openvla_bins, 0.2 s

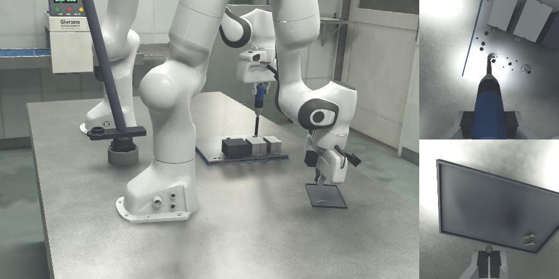R 314 114 1377, -15 92 37, 19 39 -90, 2. L 182 -176 1741, -5 96 27, -80 13 -58, 30. Camera 591, 3 -95 -32

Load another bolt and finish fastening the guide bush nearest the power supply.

122 121 137 122 177 165 0 128 128 128 128 128 128 0
